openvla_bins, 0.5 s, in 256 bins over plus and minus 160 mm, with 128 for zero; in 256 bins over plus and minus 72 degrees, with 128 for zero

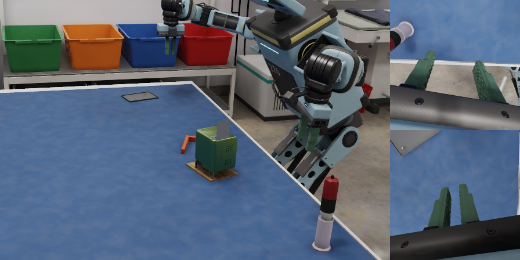R -109 -340 2354, -5 92 38, 96 -6 27, 14. L 298 28 1457, -12 88 45, -18 -47 87, 57. Base. Camera 807, 5 -93 -37

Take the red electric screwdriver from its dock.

128 128 128 128 128 128 32 142 131 112 121 120 118 131 128 128 128
